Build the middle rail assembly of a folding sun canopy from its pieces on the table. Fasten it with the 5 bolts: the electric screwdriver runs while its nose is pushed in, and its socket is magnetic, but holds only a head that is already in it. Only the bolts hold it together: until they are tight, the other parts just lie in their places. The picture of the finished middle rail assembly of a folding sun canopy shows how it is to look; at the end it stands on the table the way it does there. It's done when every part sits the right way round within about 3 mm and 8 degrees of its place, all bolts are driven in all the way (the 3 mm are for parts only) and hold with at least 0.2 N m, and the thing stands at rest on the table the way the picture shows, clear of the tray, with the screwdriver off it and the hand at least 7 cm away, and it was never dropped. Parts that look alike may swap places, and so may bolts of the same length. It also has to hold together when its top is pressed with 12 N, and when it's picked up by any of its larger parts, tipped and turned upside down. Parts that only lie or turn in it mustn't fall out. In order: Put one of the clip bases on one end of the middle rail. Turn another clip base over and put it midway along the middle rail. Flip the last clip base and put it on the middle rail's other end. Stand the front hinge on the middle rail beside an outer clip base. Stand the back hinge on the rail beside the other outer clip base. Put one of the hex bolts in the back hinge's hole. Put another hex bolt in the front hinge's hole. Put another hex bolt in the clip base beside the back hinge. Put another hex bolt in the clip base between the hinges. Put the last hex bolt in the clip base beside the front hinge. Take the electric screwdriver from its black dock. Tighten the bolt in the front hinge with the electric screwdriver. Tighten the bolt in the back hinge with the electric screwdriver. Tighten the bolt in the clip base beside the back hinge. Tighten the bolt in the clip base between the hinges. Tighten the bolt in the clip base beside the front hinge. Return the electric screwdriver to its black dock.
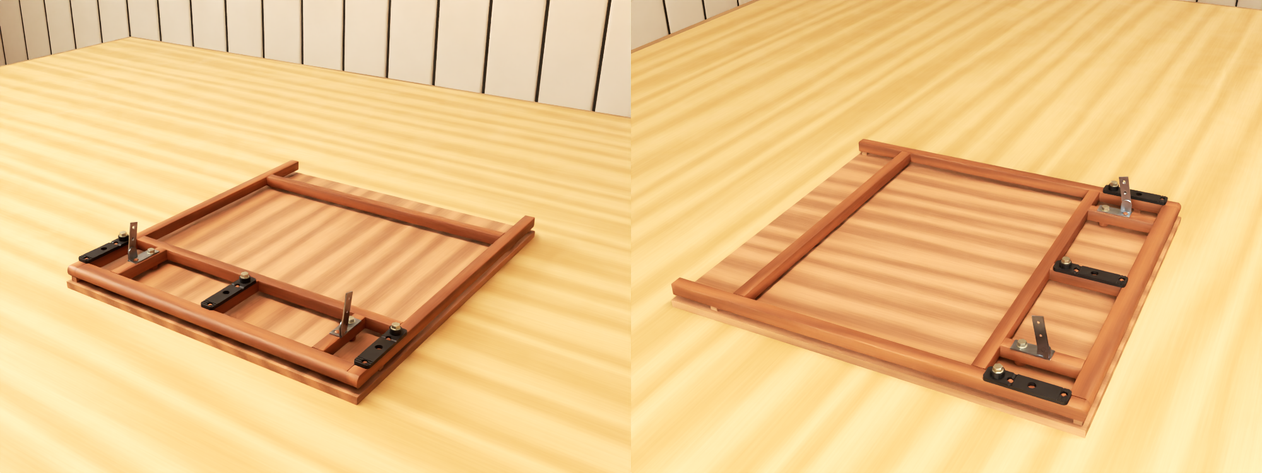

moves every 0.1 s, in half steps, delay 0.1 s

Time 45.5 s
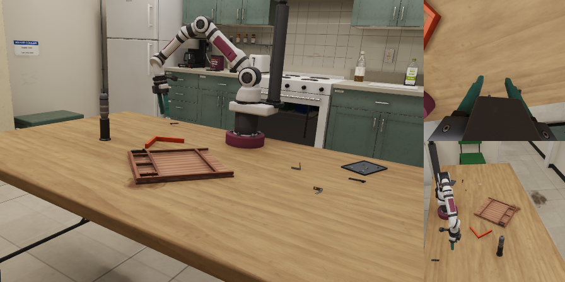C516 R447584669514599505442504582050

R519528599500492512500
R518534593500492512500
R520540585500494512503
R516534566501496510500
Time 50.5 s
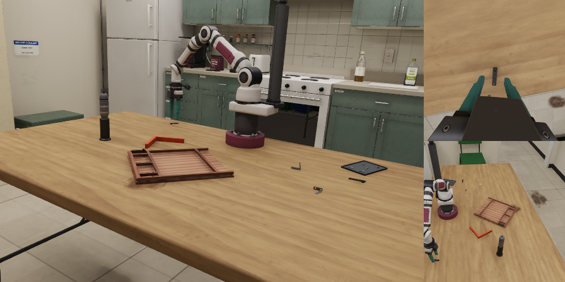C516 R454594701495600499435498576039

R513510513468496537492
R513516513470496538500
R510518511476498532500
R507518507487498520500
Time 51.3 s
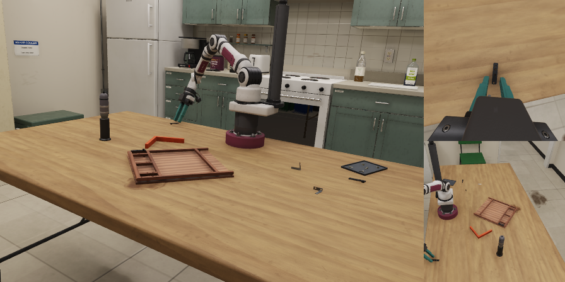C516 R459598704465589472434497575025

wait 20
R500502500
R500504500
R499508502
R499508502
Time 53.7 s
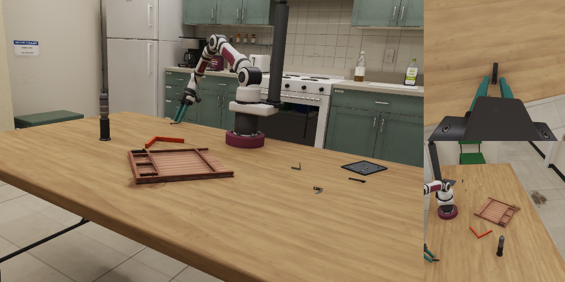C516 R459599704465590472433497575025

R500508500
R500508500
R500506500
hold
hold
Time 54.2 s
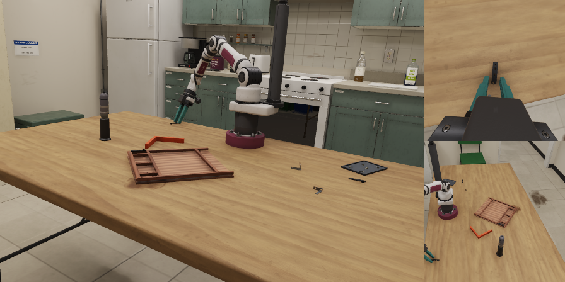C516 R458600705465589472433497575024

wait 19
R500506500500500500497
hold
R500504500
hold
R501504498501500498497
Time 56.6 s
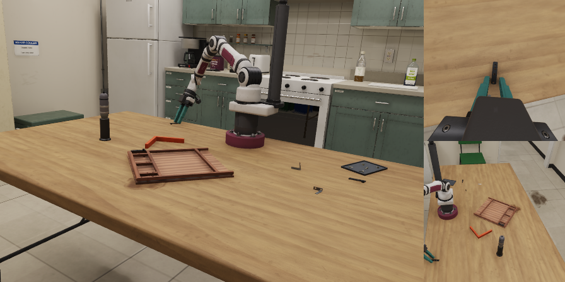C516 R458600705465589472433497575022

hold
R501504498500500500497
hold
R500504500500500500497
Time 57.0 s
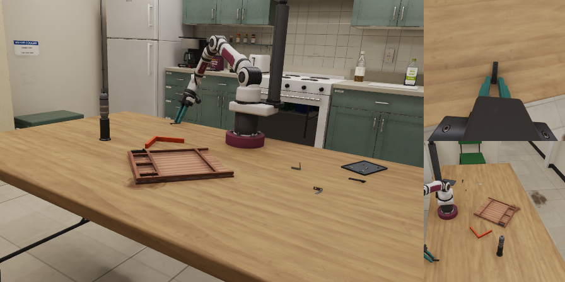C516 R459600705465589473433497575017

hold
R498504499500500500497
hold
R498504499500500500497
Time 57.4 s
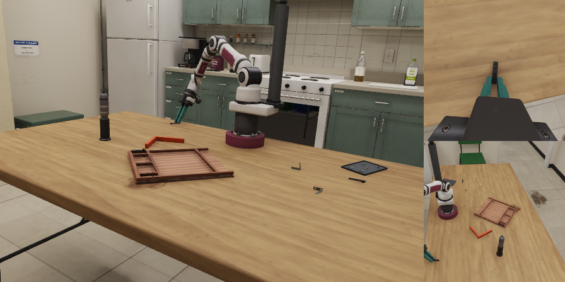C516 R459600705465589472433497575012

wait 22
R499504497500500500494
R499504497500500500494
R498500496498500499494
R497492493497502498500
R493480481493510493500
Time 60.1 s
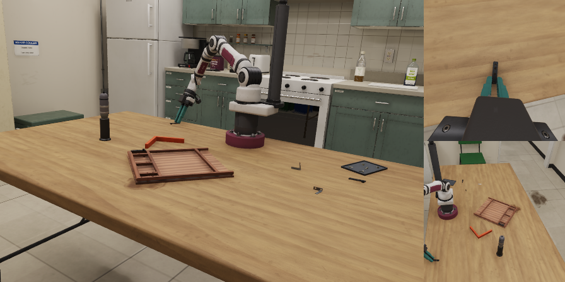C516 R458600705465589472433497575011

R486466461483520485500
R482456442474530477500
R477452427468538468500
R475452419464544464500
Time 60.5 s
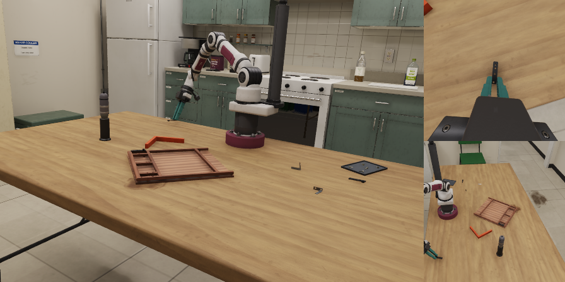C516 R456594697470590468445512583011

R476454417463546461500
R474458416461544460500
R470464416461544460500
R468468415462544458500
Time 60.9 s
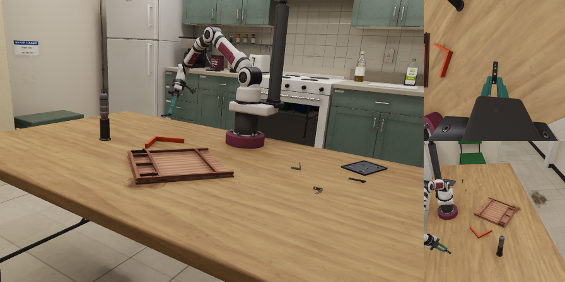C516 R450585681482587453483544588011

R470472416462544458500
R471474414462544458500
R471478414463542456500
R471484417464540455500
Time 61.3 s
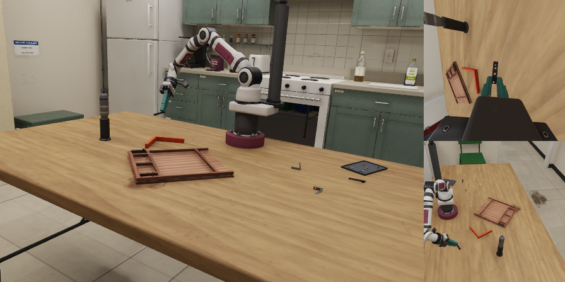C516 R444580663489577437528563572011

R472488419464542455500
R471494421464542455500
R469500425464540455500
R469508425464538452500
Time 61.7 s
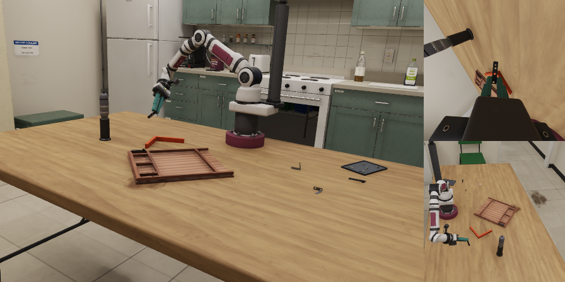C516 R439578646491562422567561542011

R469516425464538452500
R468522426465538453500
R468530429467536451500
R471536436467534451500
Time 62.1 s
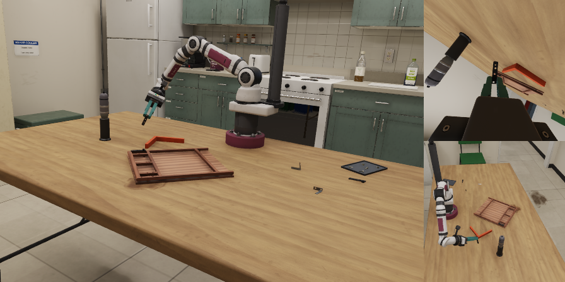C516 R433582629488545411592538506011

R476538443471530459500
R482536456479522469500
R491528473486514480500
R496516488495508490500
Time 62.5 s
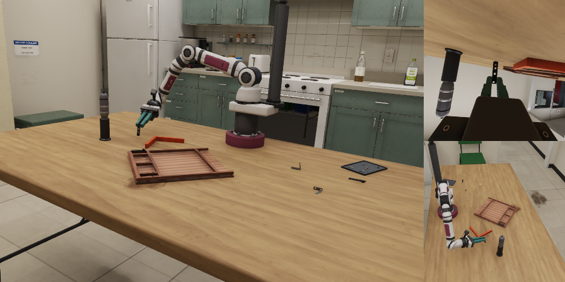C516 R429589617481531407598507482011

R498506496
R498502499
hold
hold
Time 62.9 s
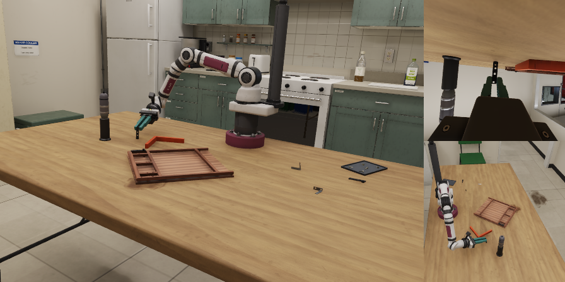C516 R428592615479530407598502478011

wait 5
R502502501
R502504501
R502506501503500499500
R502508501509500496500
R502506504519500495500
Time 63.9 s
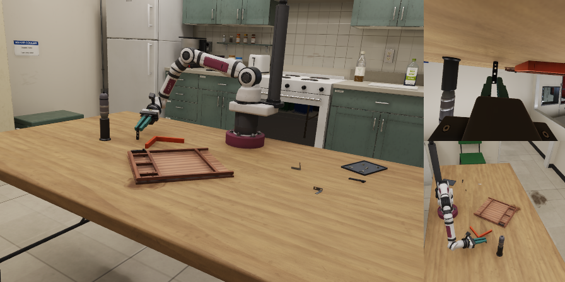C516 R428592615479530407598502478011

R503504507528500493500
R502504508534500490500
R502504508537500490500
R503504507537500490500
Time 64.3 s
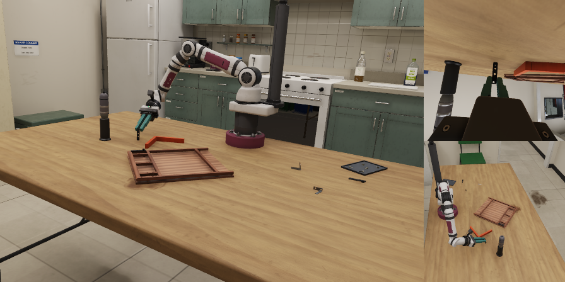C516 R429592616481548414598501478011

R503504507537500490500
R503506507537500490500
R503506507537500492500
R503506507537498492500
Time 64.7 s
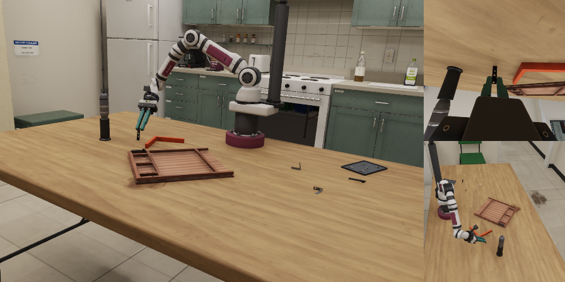C516 R429592617485570430598499478011

R501506506537498490500
R501506506537500490500
R501508506539500491500
R501508506539500491500
